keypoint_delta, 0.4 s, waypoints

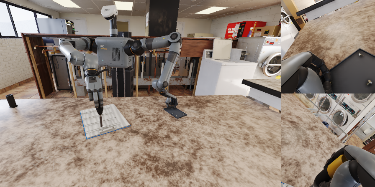R -201 297 582, 3 100 -3, 33 -4 -94, 27, tips 18 27 123, 26 70 125, 6 69 124, -14 42 56. L 253 484 884, 8 97 -24, -94 -1 -34, 0, tips 18 -38 107, 24 -52 109, 6 -44 74, -13 -40 66. Base. Camera 1245, 1 38 92, 100 -2 0

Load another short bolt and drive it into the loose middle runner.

R500499500505499486495500515t504533487i500483496m499484494r500500500 L500500501t500499499i500502499m500500496r500500496 B500500500
